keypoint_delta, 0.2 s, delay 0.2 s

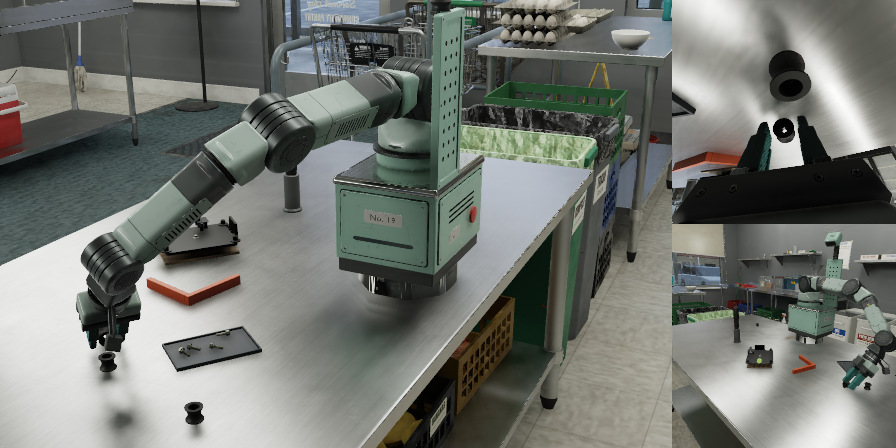R -408 692 1329, -26 82 51, -89 0 -45, 38. Camera 713, -1 35 94, 100 2 0

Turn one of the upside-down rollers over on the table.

R488482521520523463520523463
